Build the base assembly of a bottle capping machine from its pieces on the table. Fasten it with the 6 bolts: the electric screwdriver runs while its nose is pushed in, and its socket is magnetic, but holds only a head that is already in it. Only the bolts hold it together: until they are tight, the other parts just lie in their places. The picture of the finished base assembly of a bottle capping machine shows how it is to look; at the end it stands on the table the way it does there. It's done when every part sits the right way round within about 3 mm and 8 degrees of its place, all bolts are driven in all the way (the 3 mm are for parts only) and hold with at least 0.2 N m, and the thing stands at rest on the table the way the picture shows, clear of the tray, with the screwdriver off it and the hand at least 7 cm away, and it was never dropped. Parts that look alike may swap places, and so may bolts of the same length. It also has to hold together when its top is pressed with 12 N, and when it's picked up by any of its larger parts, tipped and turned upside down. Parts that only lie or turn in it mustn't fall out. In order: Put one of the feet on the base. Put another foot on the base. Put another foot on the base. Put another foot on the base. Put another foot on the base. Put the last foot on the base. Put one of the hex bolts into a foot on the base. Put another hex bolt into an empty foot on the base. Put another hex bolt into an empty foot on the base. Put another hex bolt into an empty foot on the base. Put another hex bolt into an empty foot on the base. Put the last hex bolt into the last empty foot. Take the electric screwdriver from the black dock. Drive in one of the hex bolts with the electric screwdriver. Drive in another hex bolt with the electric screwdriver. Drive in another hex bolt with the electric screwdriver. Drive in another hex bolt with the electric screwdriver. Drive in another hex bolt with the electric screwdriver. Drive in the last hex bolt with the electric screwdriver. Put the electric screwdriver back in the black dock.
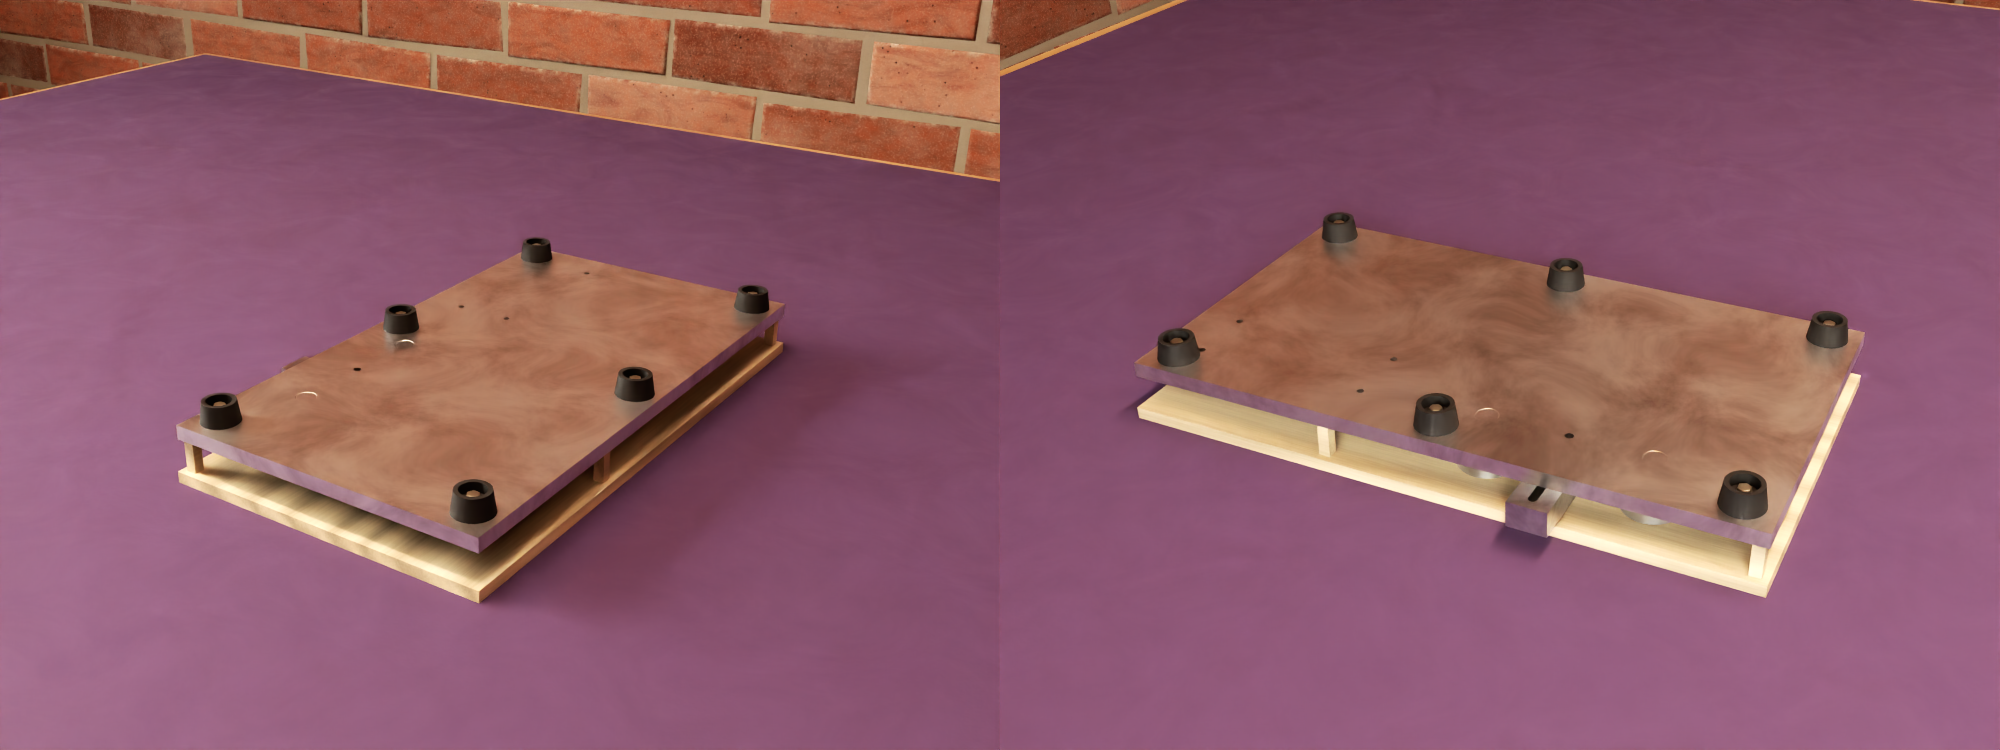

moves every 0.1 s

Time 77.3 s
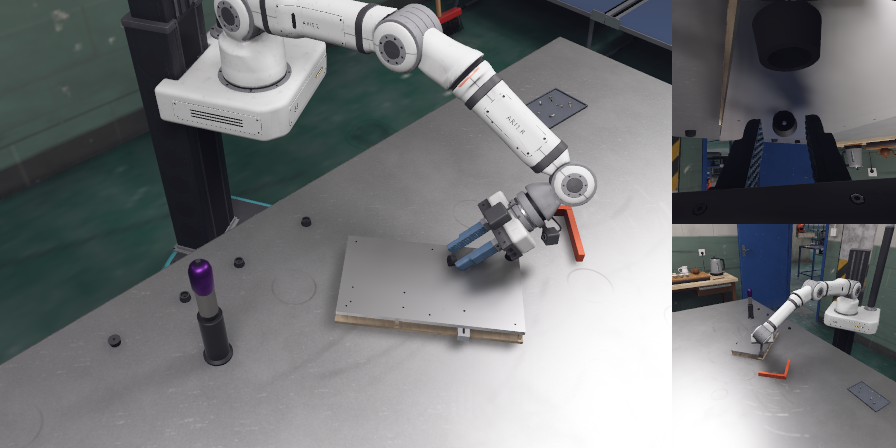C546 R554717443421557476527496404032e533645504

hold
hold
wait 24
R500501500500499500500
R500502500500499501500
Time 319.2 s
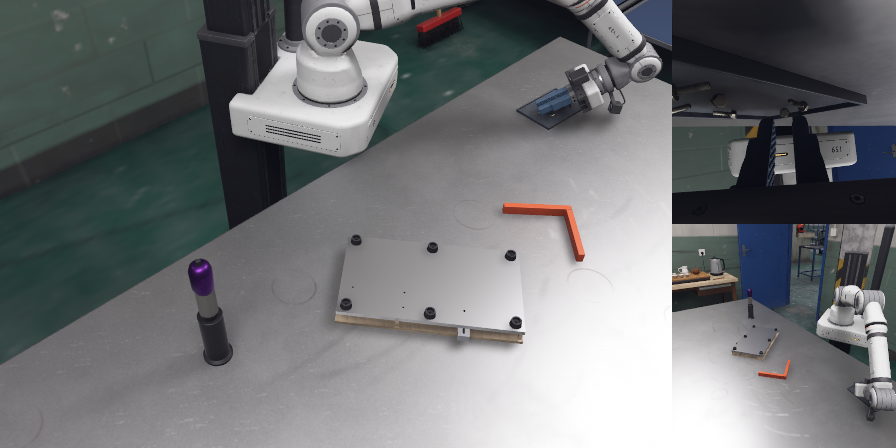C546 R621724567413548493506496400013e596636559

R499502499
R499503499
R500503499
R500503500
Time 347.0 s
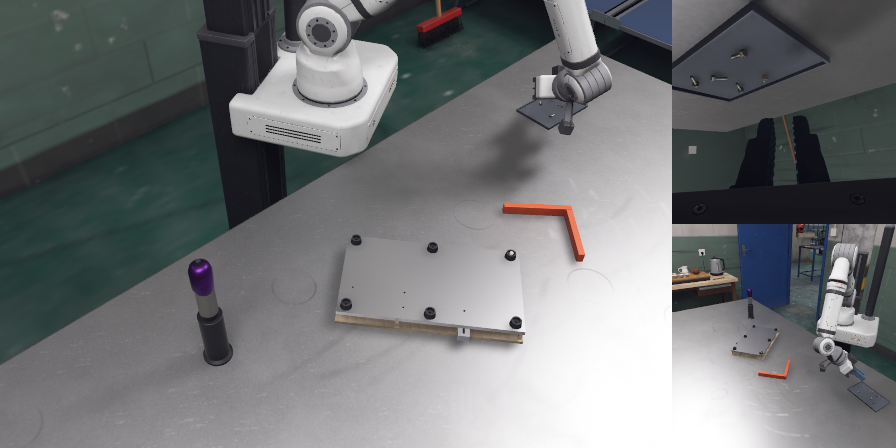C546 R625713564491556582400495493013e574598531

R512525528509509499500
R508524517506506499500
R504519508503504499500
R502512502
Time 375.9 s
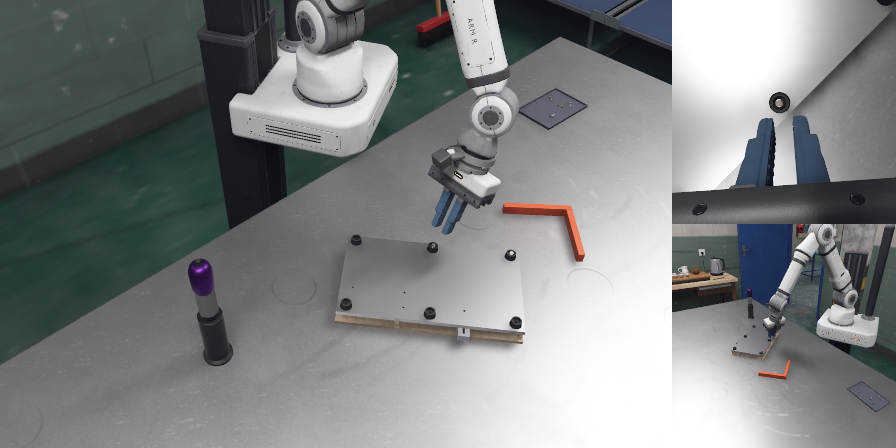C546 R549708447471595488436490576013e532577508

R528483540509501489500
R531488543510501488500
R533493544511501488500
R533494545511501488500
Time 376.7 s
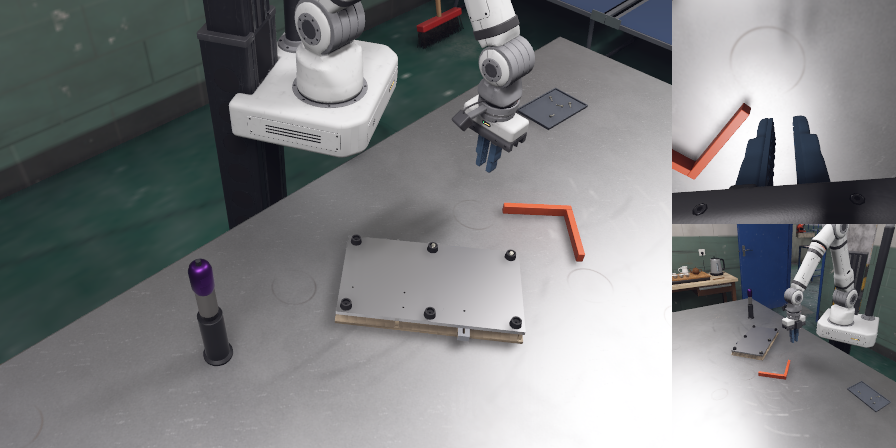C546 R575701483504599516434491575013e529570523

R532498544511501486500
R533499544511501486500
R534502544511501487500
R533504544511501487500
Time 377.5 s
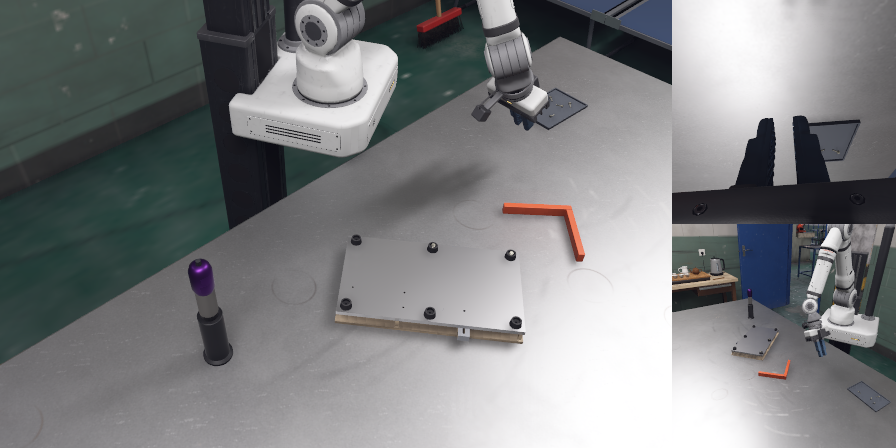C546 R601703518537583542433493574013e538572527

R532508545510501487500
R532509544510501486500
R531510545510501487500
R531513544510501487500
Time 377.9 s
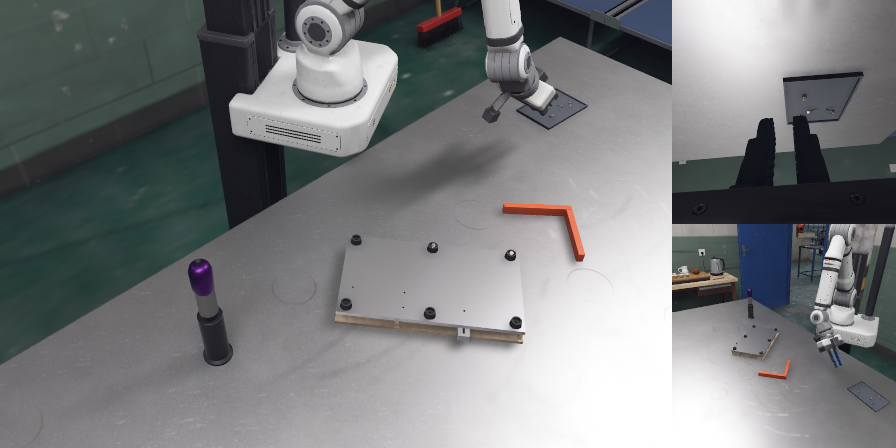C546 R612706534550571550433494574013e549577529

R530517542510502487500
R529521538510502488500
R525524531508501490500
R520526525506500492500
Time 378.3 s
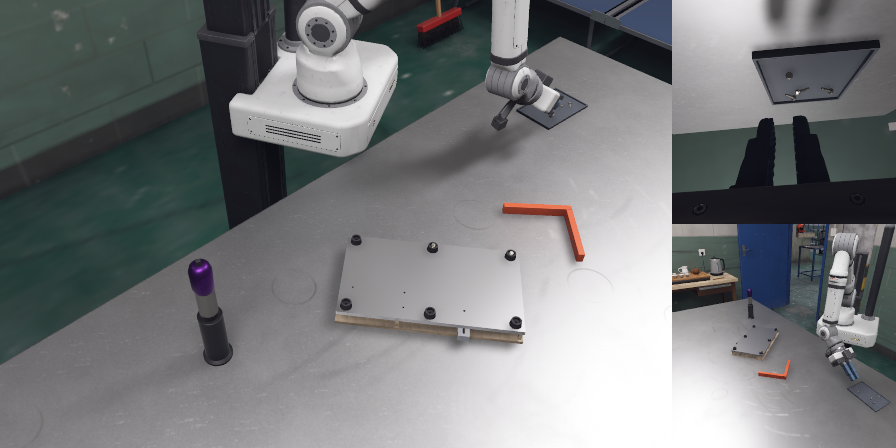C546 R624714550561555558434495575013e566589532

R512523516504500495500
R506519509
R502512503501501499500
R501507502
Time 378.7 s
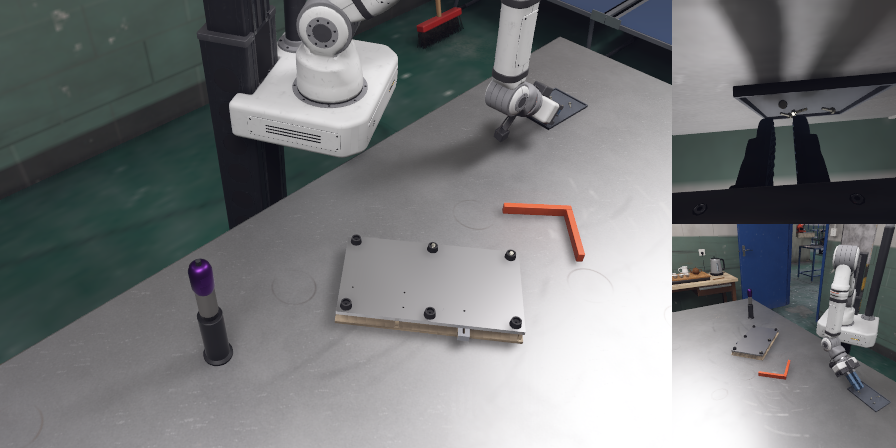C546 R629723556564548560433496575013e575598532

hold
hold
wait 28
R500500500
R500502500
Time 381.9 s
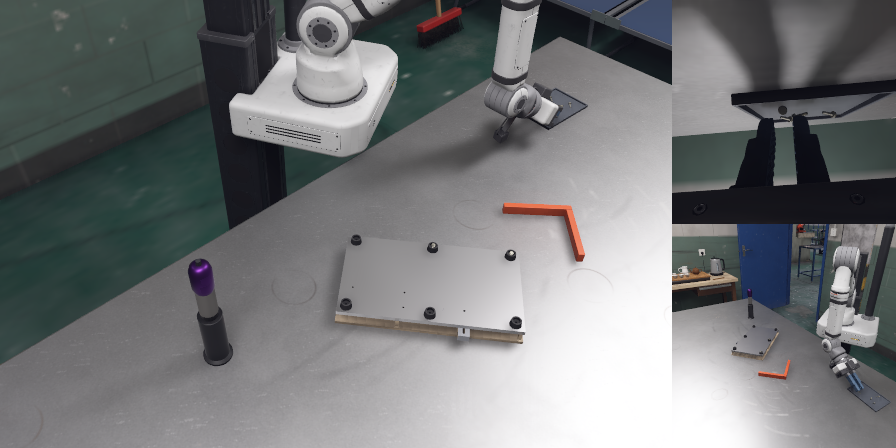C546 R629723557564548560434496575013e575599532

R500503500
R499503500
R499503500
R499503499
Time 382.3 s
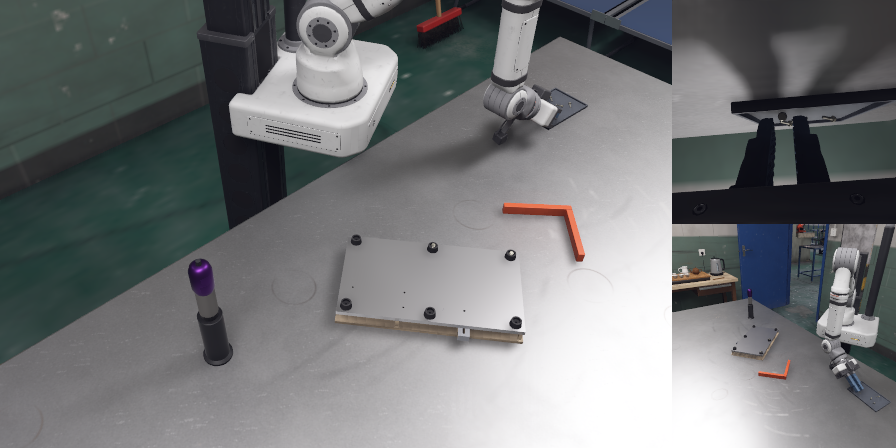C546 R629725557564548560434496575013e576600532

R500503499
R500503500
R500503501
R500500500
hold
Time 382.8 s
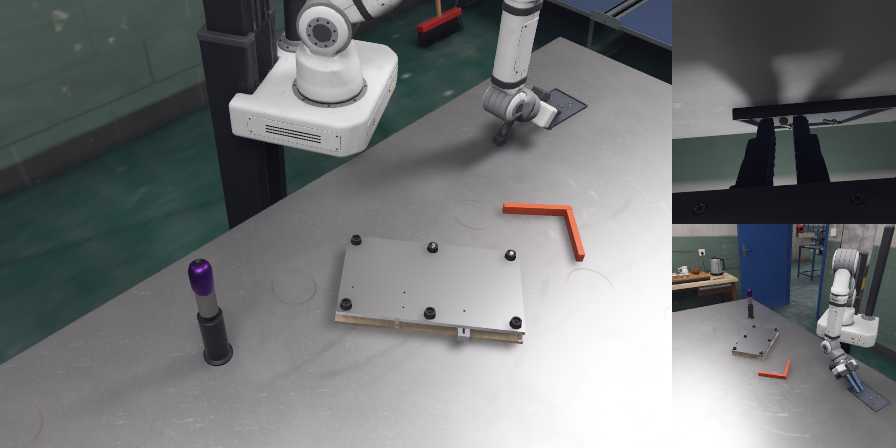C546 R629725556565548560434496575013e577601532

hold
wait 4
R500500500500500500496
hold
hold
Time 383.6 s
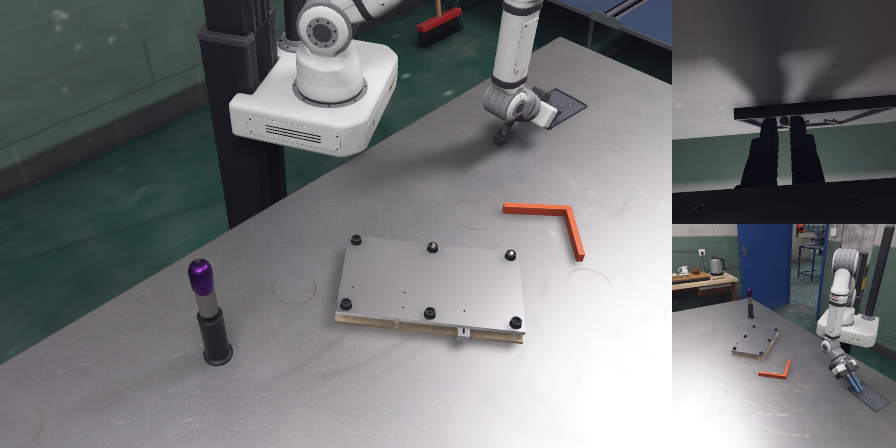C546 R629725556564548560434496575009e577601532

R500500500500500500497
hold
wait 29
R500499500
R499496501
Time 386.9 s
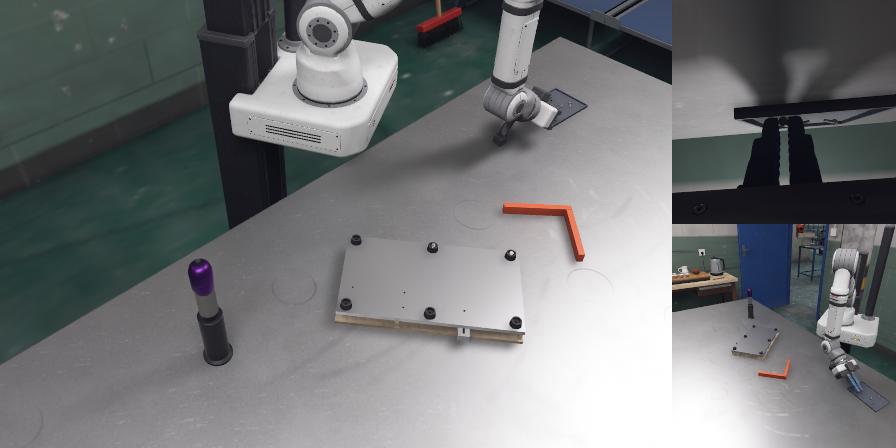C546 R629725556564548560434496575006e577601532

R499491499
R498482495499499501500
R496475487498497503500
R492469476496495505500
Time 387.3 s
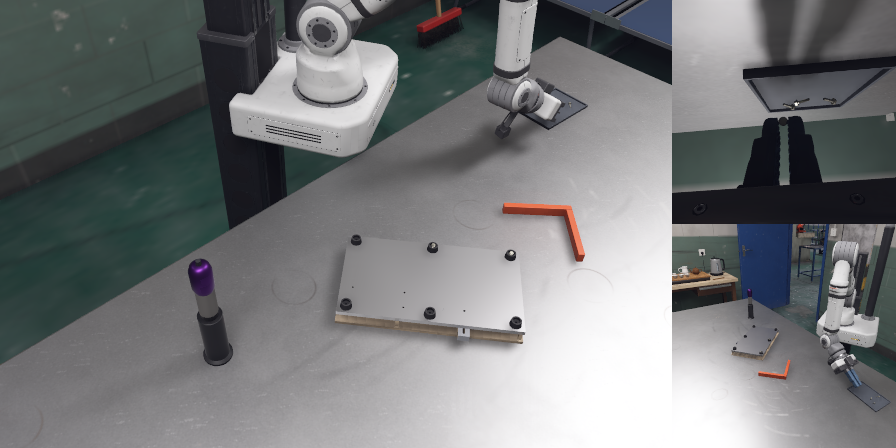C546 R628718553562551560432496573006e571595531

R488470465494493507500
R485473456492491508500
R484479452491490509500
R482484449490490509500
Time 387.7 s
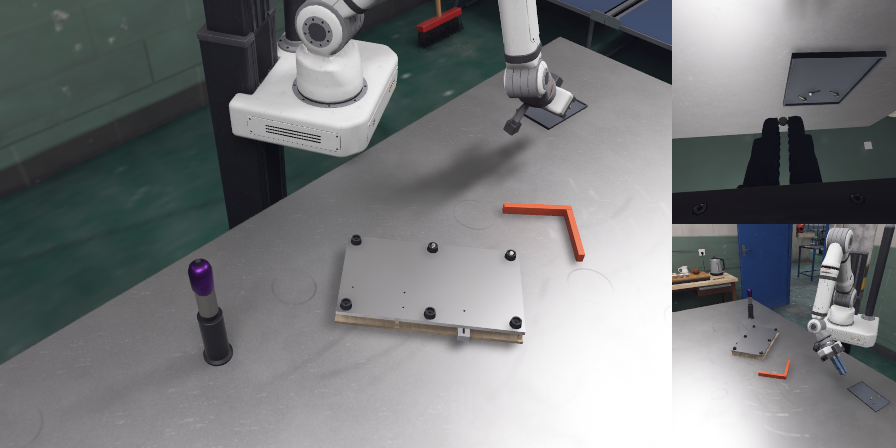C546 R622707536548563561424496565006e557583526

R482487449490489509500
R483489448489489509500
R484491448489489509500
R484493448489489508500
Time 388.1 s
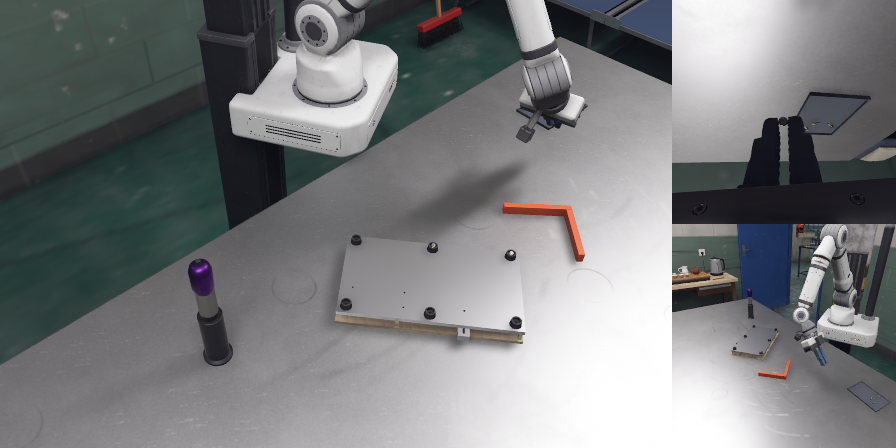C546 R616703515532577556416495554006e548580520

R482494448488489508500
R481495449488489507500
R481496449487489507500
R481497448487489506500
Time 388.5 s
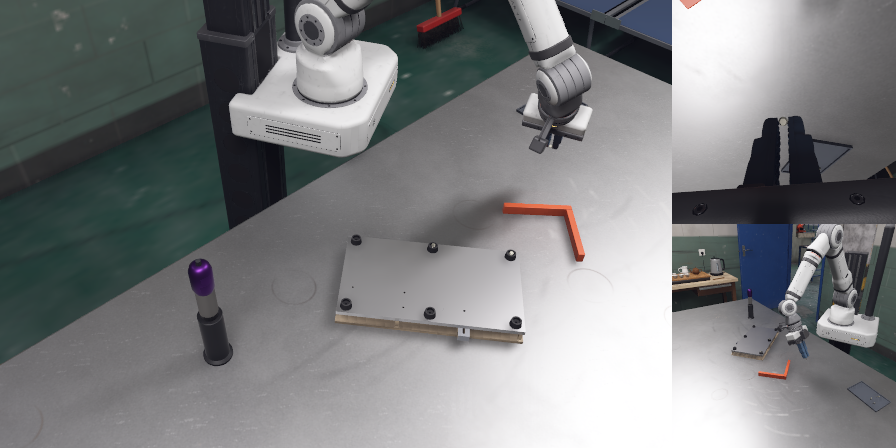C546 R609700495517587546409495542006e545579516

R482497447487489506500
R481497448487489506500
R481498449487489505500
R480499448487489504500
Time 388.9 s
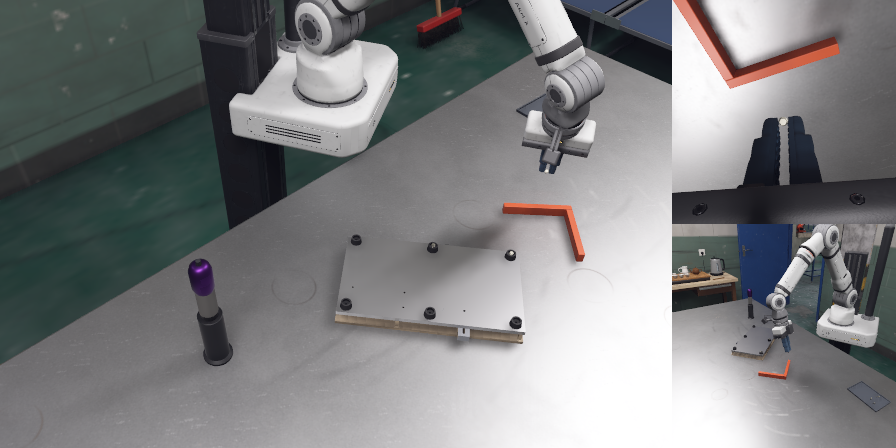C546 R603698477506594533405495531006e543580511

R480500447486489504500
R482501447486488504500
R483501448486488503500
R483502448486489502500
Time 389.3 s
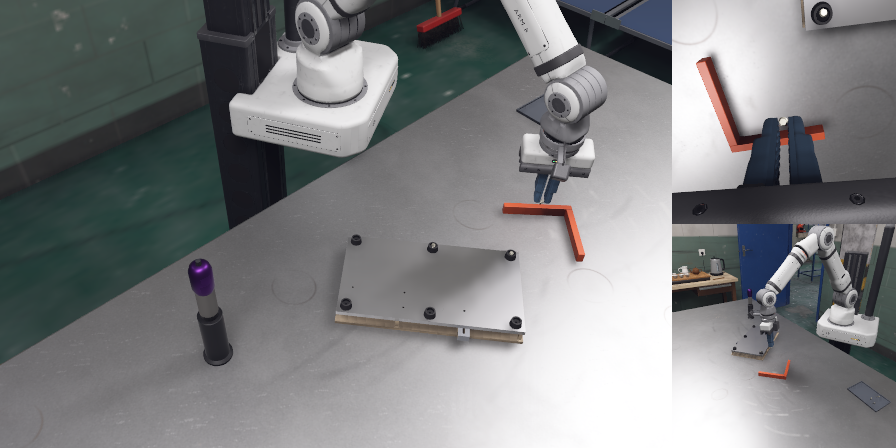C546 R595698454497599513401495515006e541582507

R481504447486489502500
R481506448486489501500
R481507448486488501500
R482507449486489500500
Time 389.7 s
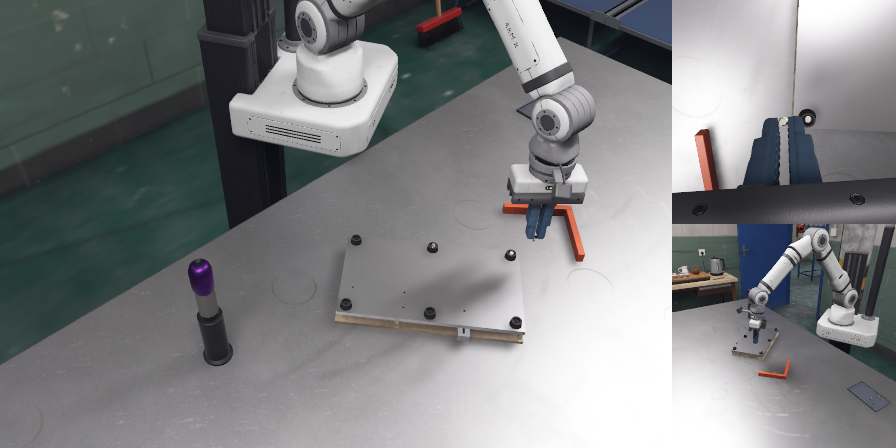C546 R589699436496600495400496503006e538584501

R482509449486489500500
R482510449486489499500
R483512451487489499500
R486514458489491498500
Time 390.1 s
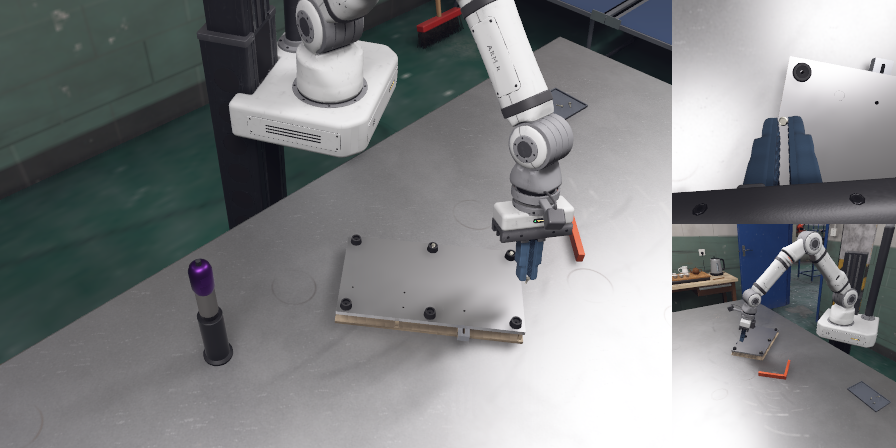C546 R581702414499597475401496487006e536588494

R490516466491493498500
R493515477493495499500
R495512486496496500500
R498508494498498500500
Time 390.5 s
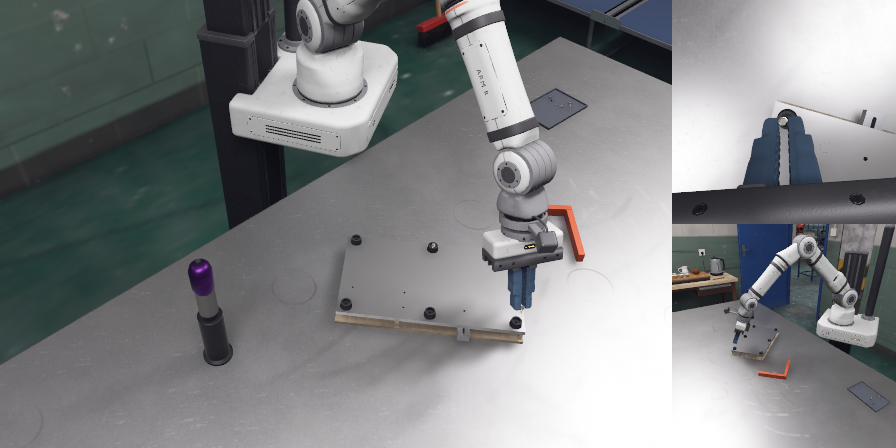C546 R578707406503595467402496481006e535592488

R499505498
hold
hold
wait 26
R500502500
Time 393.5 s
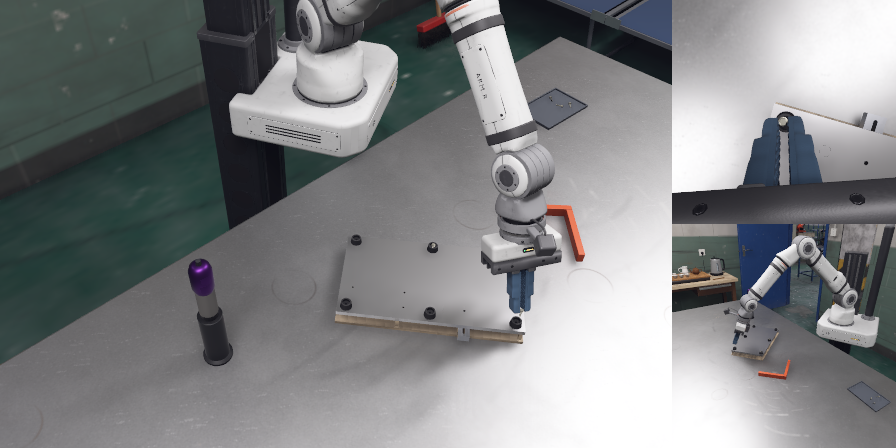C546 R578708406503594467402496481006e535593488

R500506501
R499509502
R499509503
R499508502
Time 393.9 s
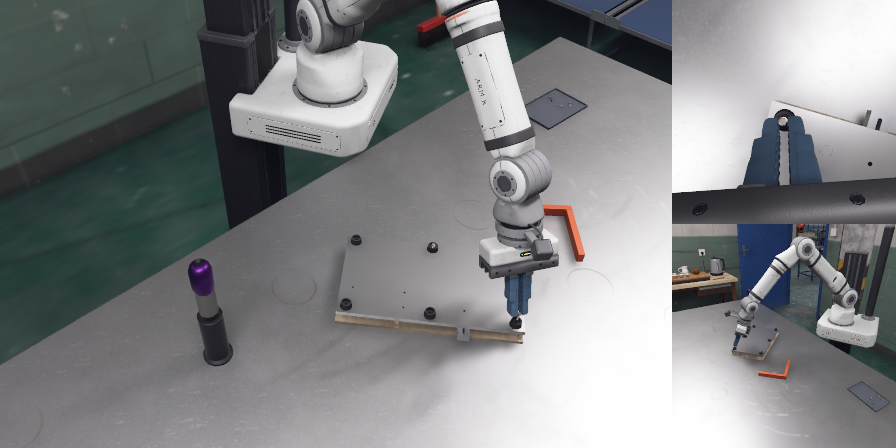C546 R578712406503594467402496481006e535594487

R500507501
R500505500
hold
hold
hold
hold
hold
R500500500
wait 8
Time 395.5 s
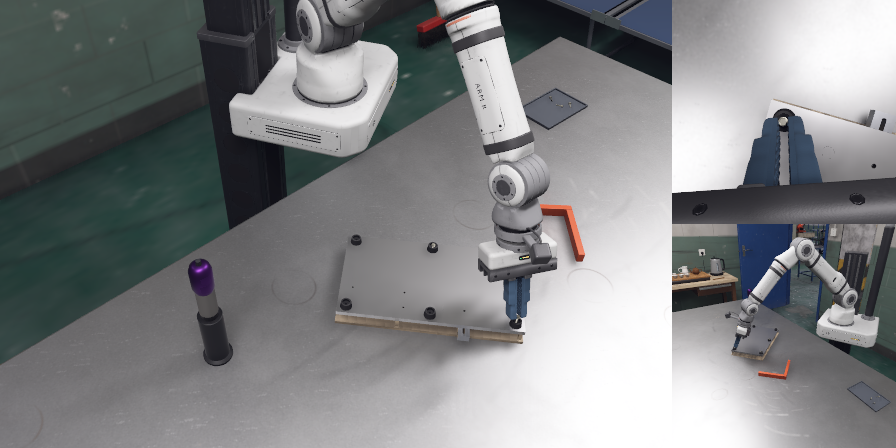C546 R578714407503594467402496481006e536595486

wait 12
R500500501
hold
R500501501
R500502500
hold
R500501500
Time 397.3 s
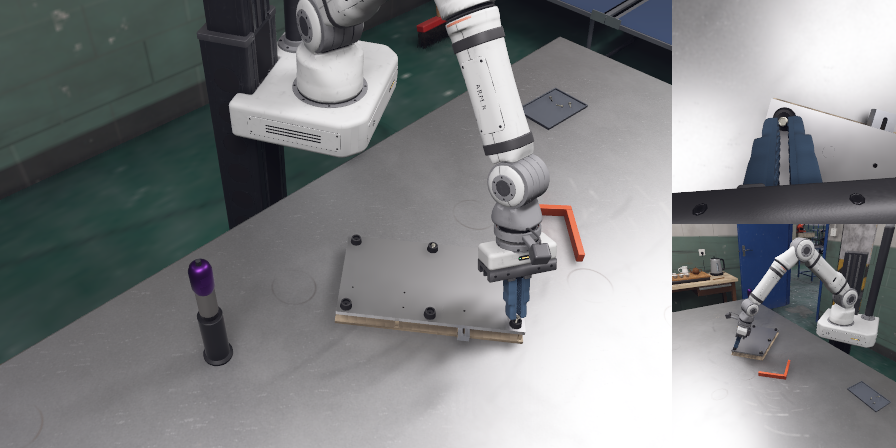C546 R578714407503594467402496481006e536595486

hold
hold
hold
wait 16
R499500500499500499500
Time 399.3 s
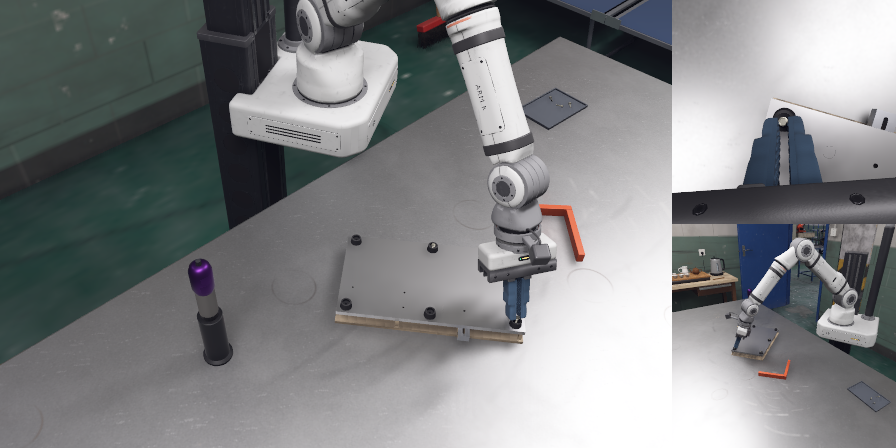C546 R578714407503594467402496481006e536595486

R499500500497500497500
R499500500496500497500
hold
R500501500
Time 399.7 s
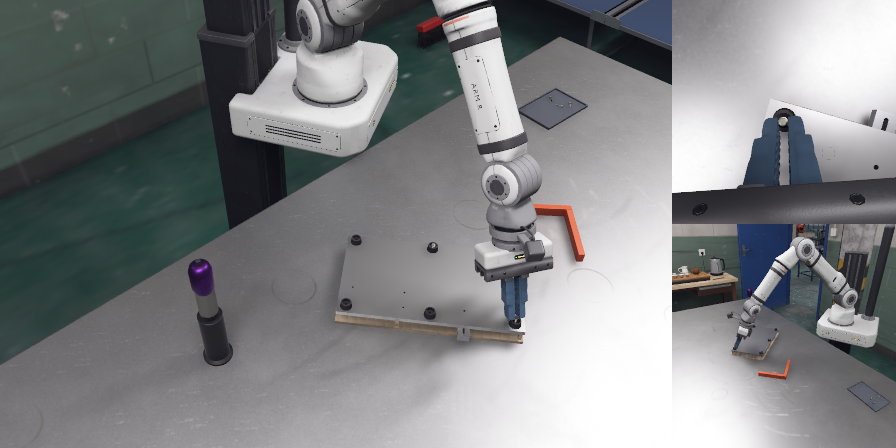C546 R578714407506593463402498481006e535595486

R500500500500500500507
R500500500
hold
hold
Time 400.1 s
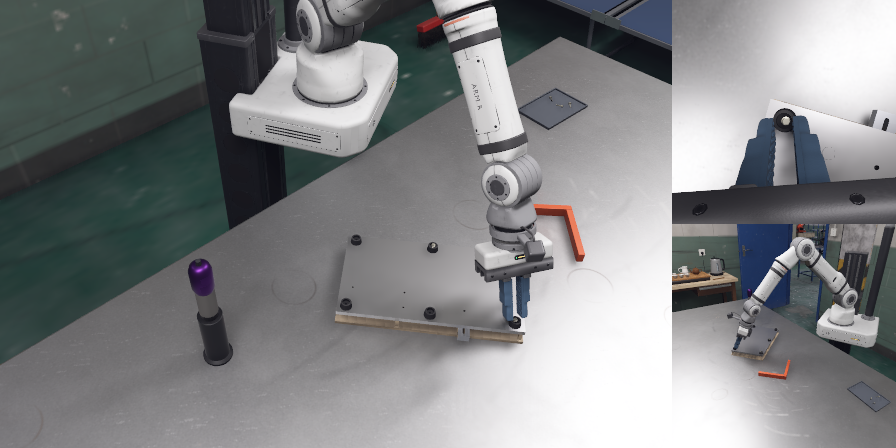C546 R578714407506593463402498481013e535595486

hold
hold
hold
hold
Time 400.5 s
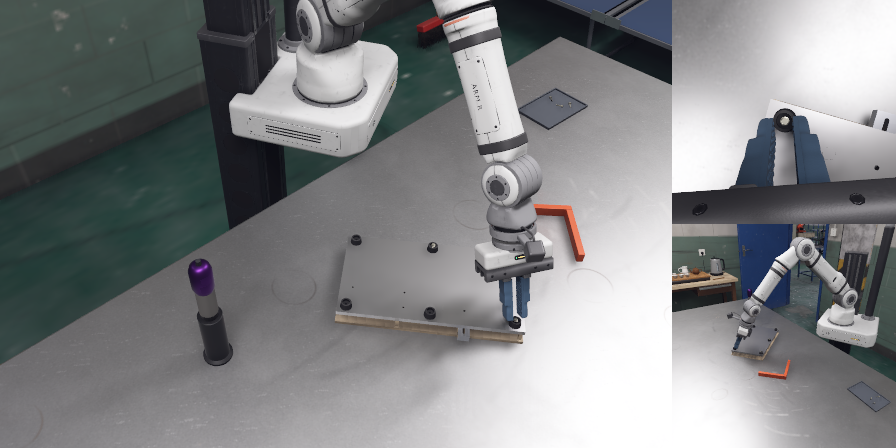C546 R578714407506593463402498481013e535595486

hold
hold
hold
hold
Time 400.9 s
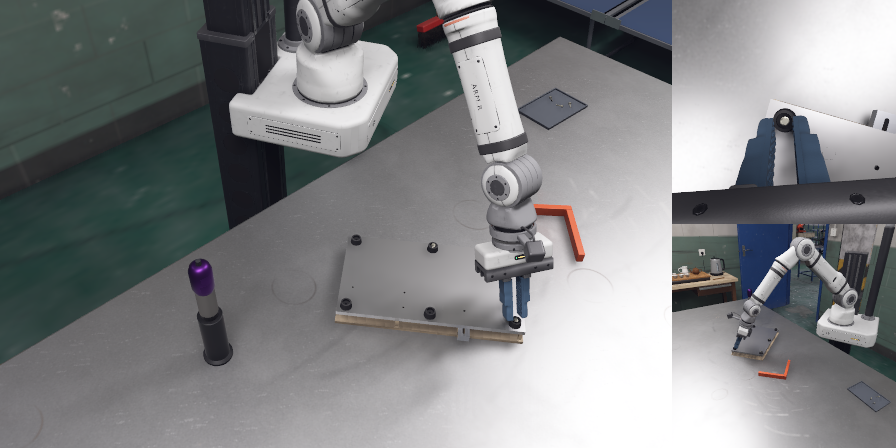C546 R578714407506593463402498481013e535595486

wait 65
R500498500
R500495500
R501489503501499500500
R504482509502499501500
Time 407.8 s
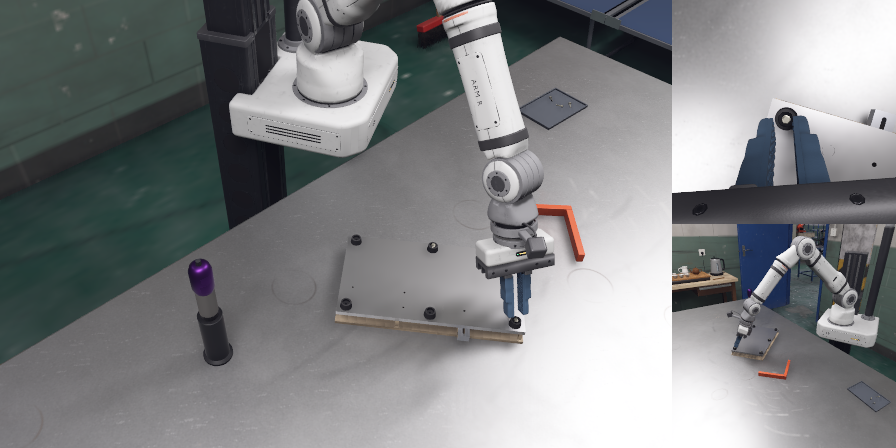C546 R578712407506593464402498480013e535594487

R508478520505498501500
R512478532508496502500
R515482543511494503500
R517487549512493504500
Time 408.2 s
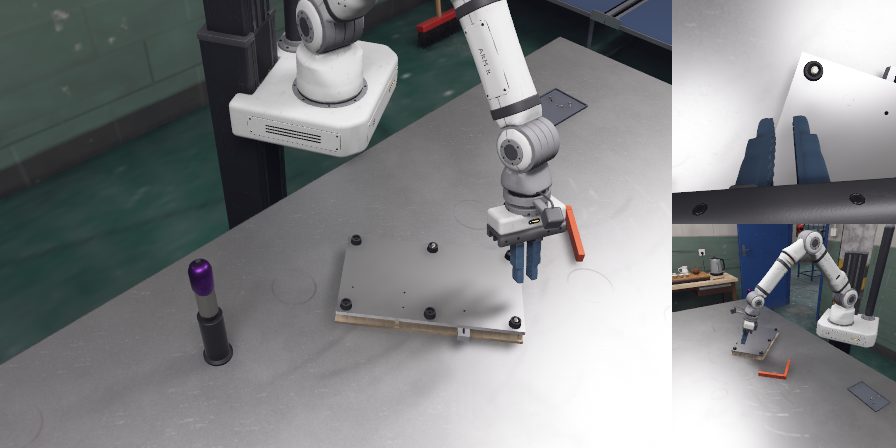C546 R582704418505596473403498476013e535587494

R519491552513493504500
R519493552513493505500
R519494552513493505500
R519495553513493505500
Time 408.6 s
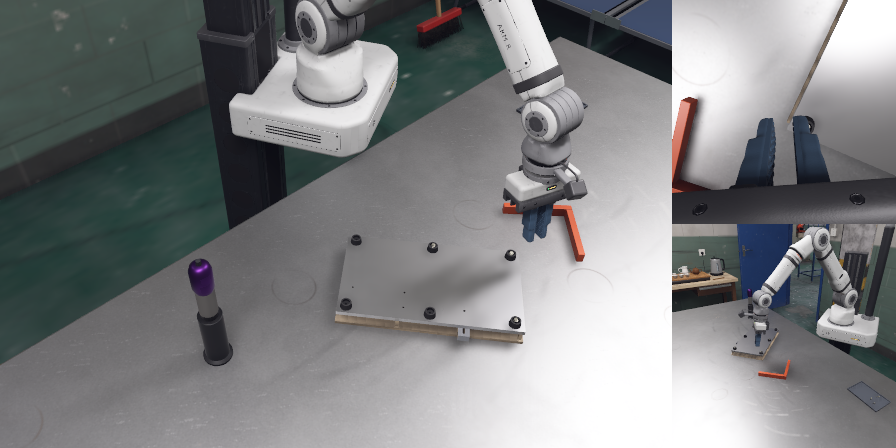C546 R591702442499600492407497465013e538583502

R520495553513493505500
R520495553513493506500
R521497553513493507500
R520498552512493507500
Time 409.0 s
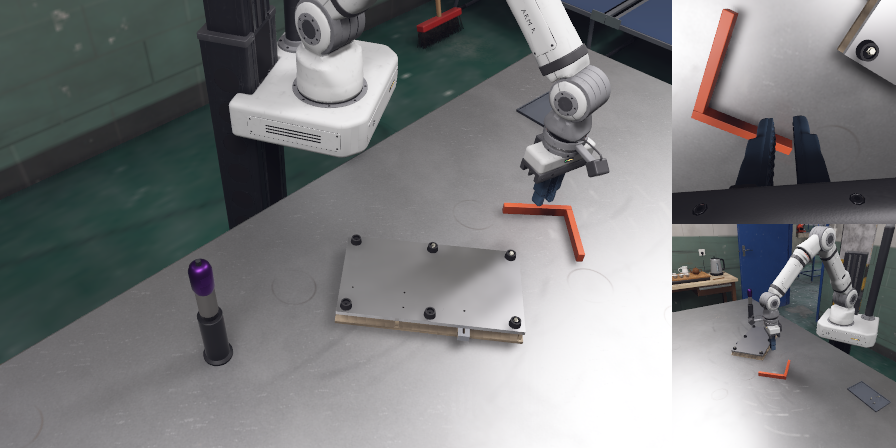C546 R599700463491599509411496455013e543583508

R520499552512493507500
R520499552512493507500
R520500552512493507500
R520501552512493507500
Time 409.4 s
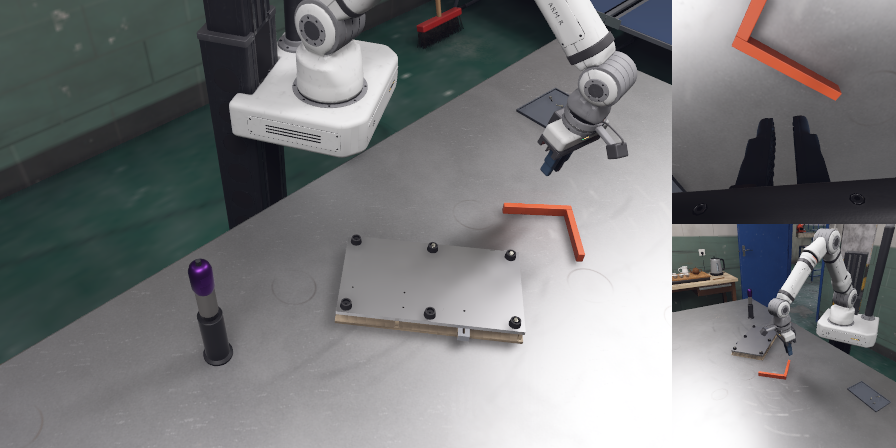C546 R607701484480595522416495446013e551585513

R519501552512493507500
R520501552511493508500
R520502553511493508500
R521503554511493509500
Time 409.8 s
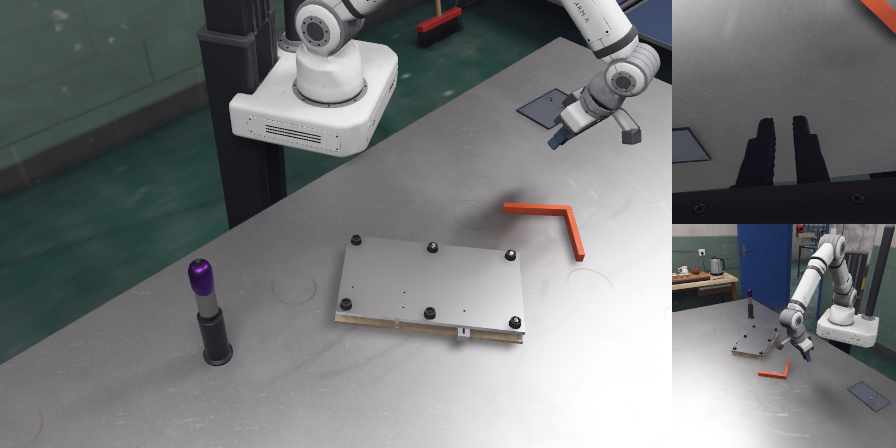C546 R615702506467588534422495437013e560589518

R519504554511493509500
R519505552510493509500
R518506552510493509500
R519506552510494509500
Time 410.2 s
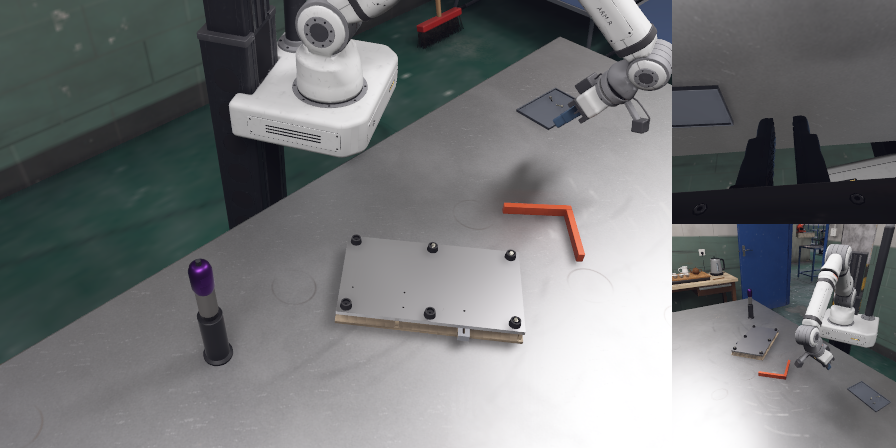C546 R622704525454579540429495430013e572598525

R519508552510494509500
R519509551510493509500
R519511550509493509500
R519513549509493510500
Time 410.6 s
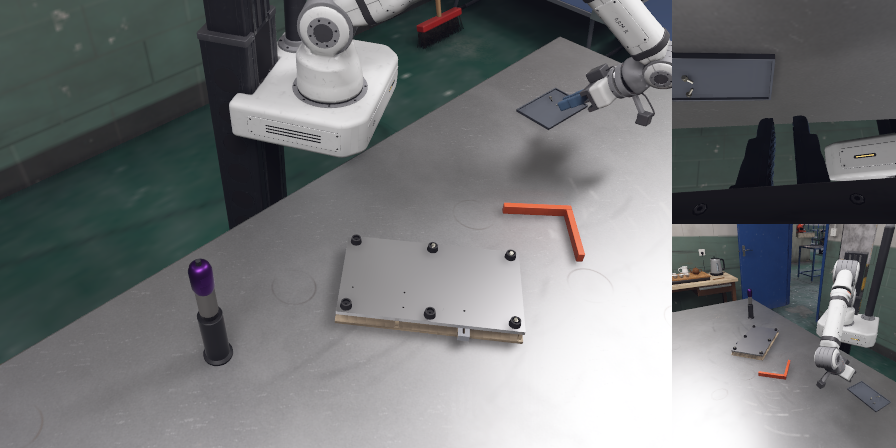C546 R630708549439566545438495422013e583610533

R518514548508494510500
R518516547508494509500
R516518543507495508500
R513521536506496507500
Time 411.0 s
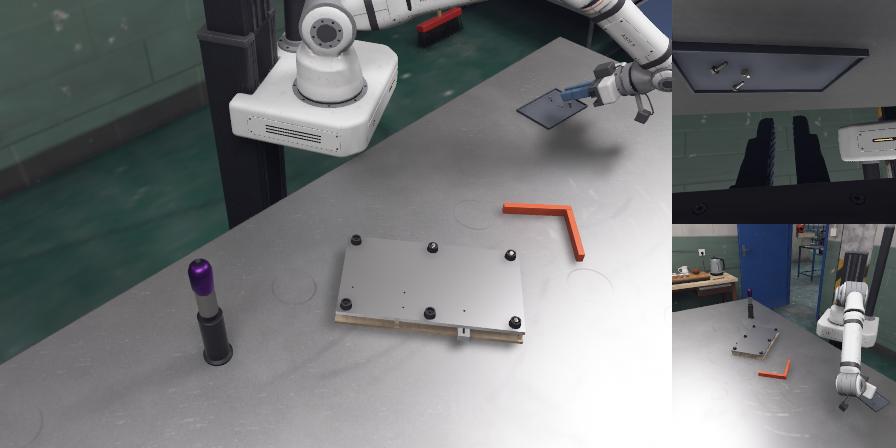C546 R637715567428552545445496417013e593629542

R510522525504497505500
R506519514502498503500
R502514507
R500509502
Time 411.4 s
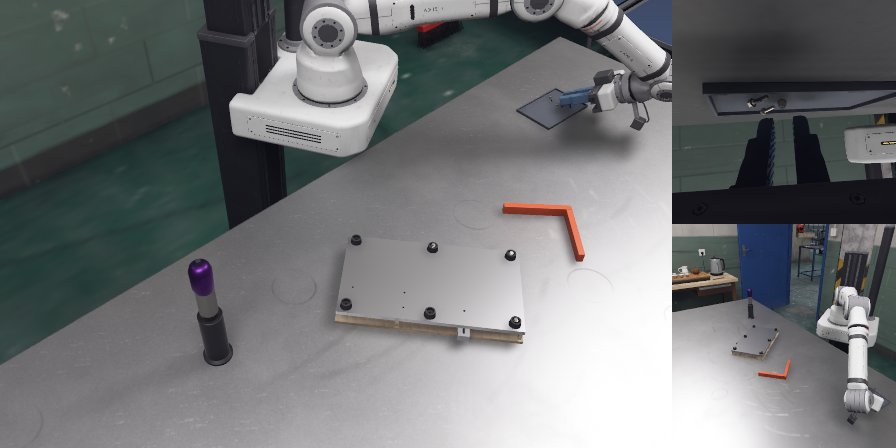C546 R639722573424548544448496415013e597642547

hold
hold
R500500500
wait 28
R499501500
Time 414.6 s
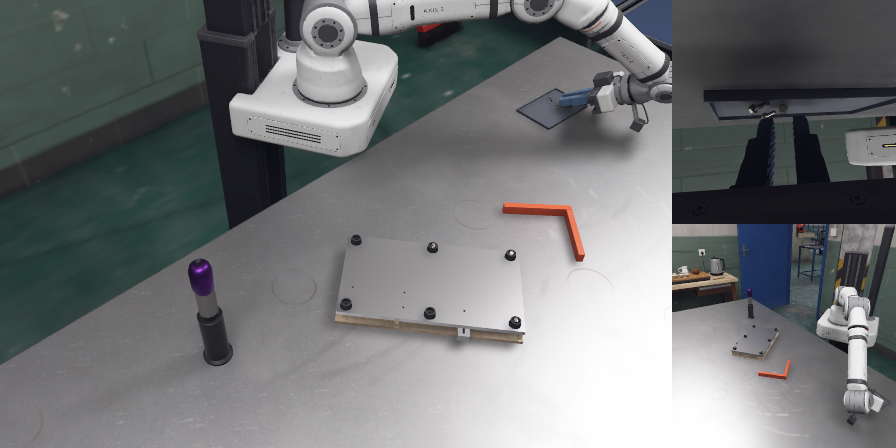C546 R639723573425548545447496415013e597643546

R499502500
R499504500
R499504500
R499504500
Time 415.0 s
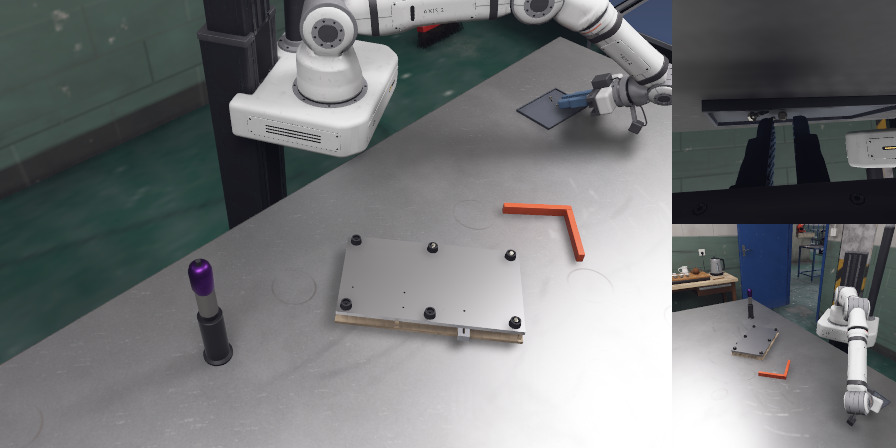C546 R638724573425548545447496415013e597644546

R499503500
R500503500
R500503500
R500503501
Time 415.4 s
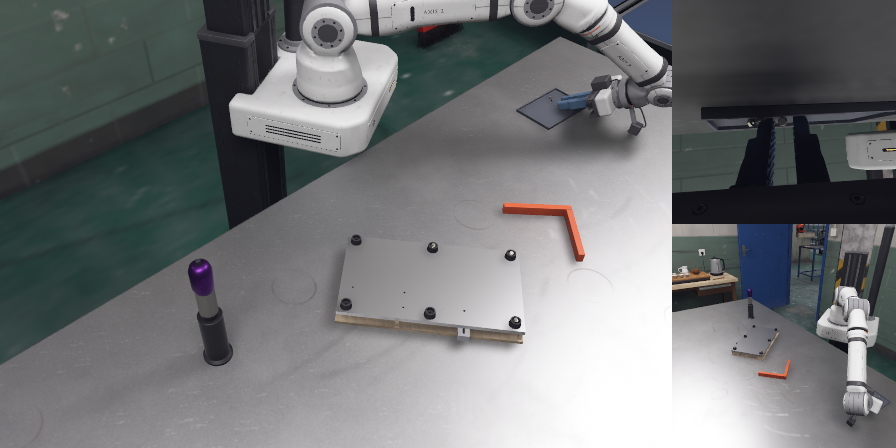C546 R638725573425548545447496415013e597644546

R500500500
hold
hold
hold
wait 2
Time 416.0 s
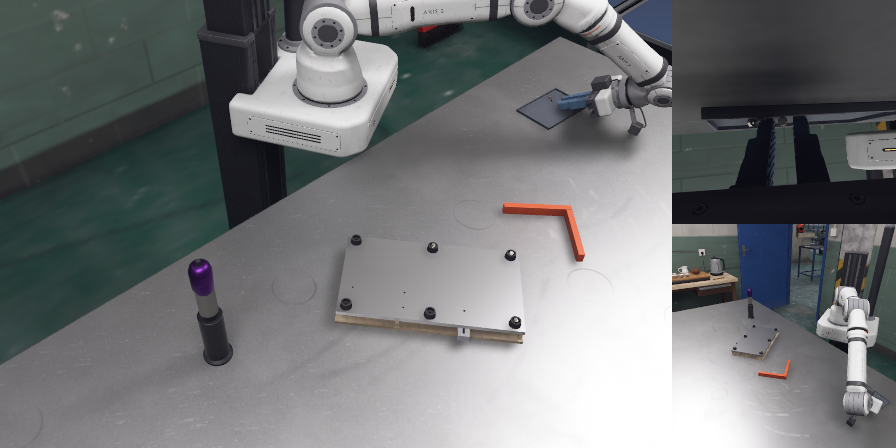C546 R638725573425548545447496415013e597644546

hold
R499500500500500500496
hold
hold
R500500500500500500497
